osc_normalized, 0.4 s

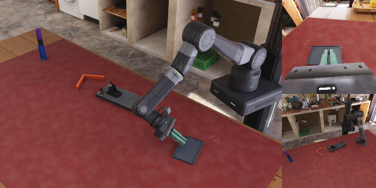R 574 171 63, -53 66 -54, 78 63 0, 6. Base. Camera 1177 883 971, -40 -71 -59, -87 49 0

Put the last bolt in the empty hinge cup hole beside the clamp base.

[0.034, -0.393, 0.124, -0.104, -0.250, 0.054, 1.00, 0.000, 0.000, 0.000]
